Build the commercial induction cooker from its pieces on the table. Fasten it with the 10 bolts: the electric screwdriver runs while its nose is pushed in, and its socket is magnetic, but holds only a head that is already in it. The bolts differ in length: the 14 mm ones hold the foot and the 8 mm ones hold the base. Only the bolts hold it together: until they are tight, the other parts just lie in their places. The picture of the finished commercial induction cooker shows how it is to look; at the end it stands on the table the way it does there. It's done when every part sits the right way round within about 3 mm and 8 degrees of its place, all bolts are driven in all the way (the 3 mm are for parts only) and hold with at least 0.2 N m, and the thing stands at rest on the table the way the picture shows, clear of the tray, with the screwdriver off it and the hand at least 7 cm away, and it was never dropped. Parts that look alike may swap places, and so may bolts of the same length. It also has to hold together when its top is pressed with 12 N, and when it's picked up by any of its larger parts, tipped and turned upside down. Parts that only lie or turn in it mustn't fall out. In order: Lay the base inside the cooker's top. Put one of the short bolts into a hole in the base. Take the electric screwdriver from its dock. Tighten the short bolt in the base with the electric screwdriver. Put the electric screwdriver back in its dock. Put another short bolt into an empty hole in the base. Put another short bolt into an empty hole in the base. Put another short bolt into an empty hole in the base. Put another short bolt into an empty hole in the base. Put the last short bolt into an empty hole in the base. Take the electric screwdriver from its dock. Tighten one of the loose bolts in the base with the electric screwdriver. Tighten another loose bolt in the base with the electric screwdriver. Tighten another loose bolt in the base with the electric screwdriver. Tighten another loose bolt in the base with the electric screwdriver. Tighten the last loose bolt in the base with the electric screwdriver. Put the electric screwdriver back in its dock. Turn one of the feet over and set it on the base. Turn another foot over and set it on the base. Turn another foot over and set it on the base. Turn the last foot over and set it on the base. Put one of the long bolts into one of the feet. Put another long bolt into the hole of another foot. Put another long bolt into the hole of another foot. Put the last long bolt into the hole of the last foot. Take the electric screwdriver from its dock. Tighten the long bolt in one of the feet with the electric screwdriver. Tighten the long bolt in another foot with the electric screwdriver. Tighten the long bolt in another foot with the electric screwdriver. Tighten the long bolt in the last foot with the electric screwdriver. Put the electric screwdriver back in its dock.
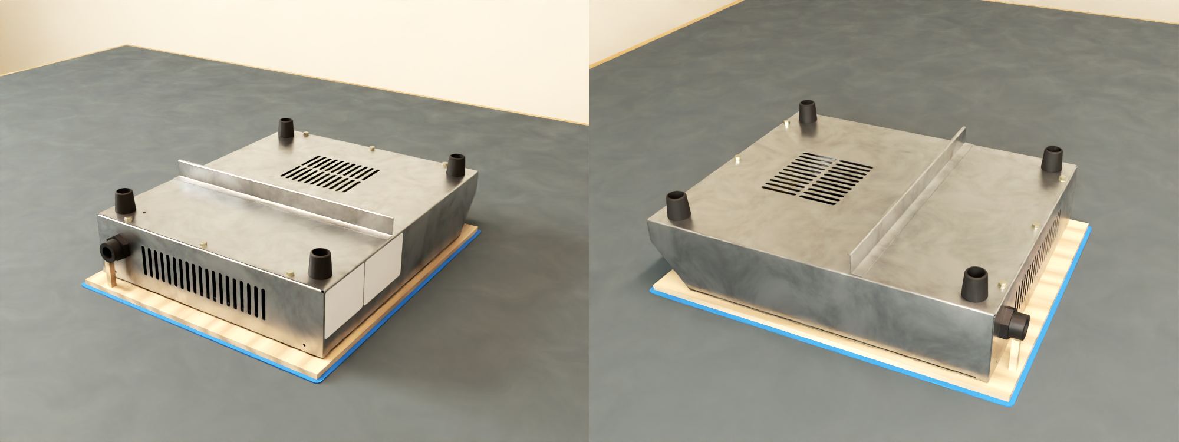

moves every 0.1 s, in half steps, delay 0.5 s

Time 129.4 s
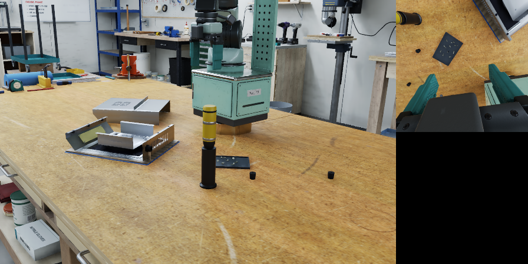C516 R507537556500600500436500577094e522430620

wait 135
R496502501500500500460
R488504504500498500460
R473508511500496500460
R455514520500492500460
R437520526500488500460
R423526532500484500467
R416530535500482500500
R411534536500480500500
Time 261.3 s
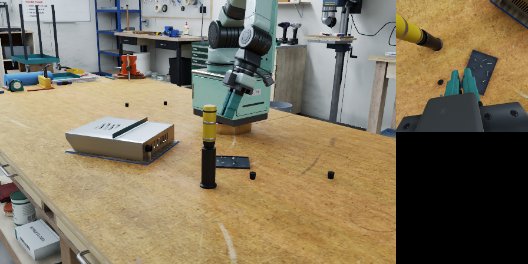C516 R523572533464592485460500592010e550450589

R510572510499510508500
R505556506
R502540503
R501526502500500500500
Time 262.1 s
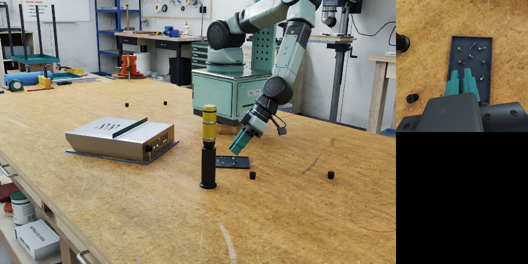C516 R530602542443582491483499599010e584483584

hold
hold
hold
hold
hold
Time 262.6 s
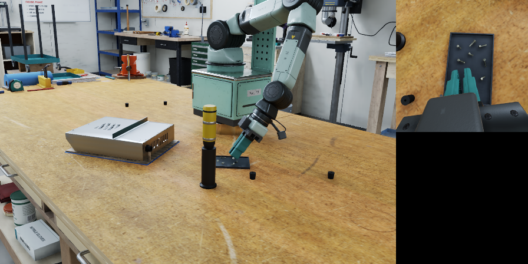C516 R530604542443582491483499599010e585486583

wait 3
R504504502
R506510505
R506514505
R504516502
R503512500
R501510502
hold
R500504500
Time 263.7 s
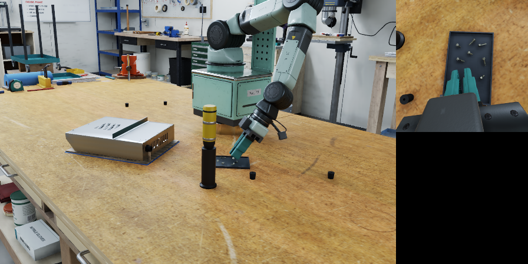C516 R530605543443582491483499599010e586487584

R500502500500500500490
R500500500
hold
hold
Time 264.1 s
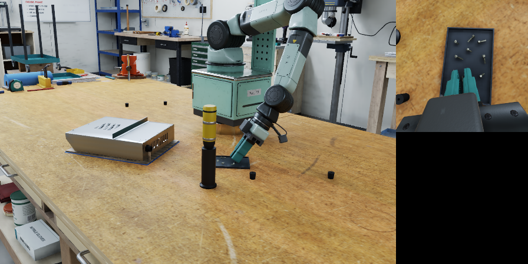C516 R531608543443582491483499599010e586489583

hold
hold
hold
hold
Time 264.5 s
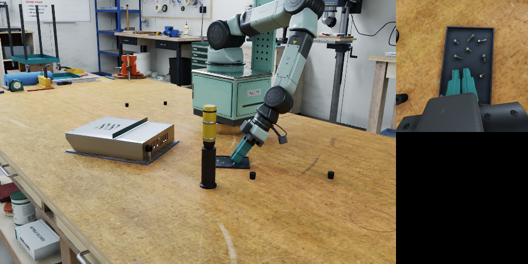C516 R531608543443582491483499599006e587490583

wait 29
R500498500
R500492500
R500480500
R498462501
R492442499502494499500e481444512
R478426497506484498500
R464420496509472498500
R454432496514462499500
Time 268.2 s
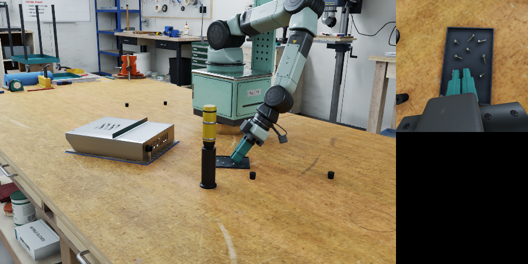C516 R531607543443582491483499599006e586489583

R449446497518454496500
R446458496518450496500
R449466499518450496500
R448474502518450496500
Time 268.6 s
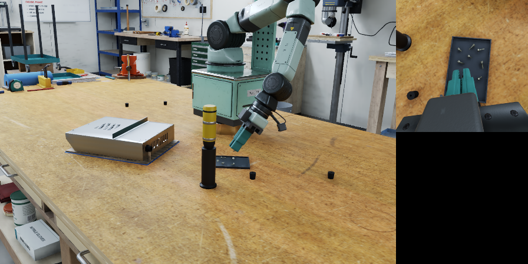C516 R529596543445583489478498597006e583478586

R450478504518450496500
R449482507518450496500
R451484508519450495500
R452486510519448495500
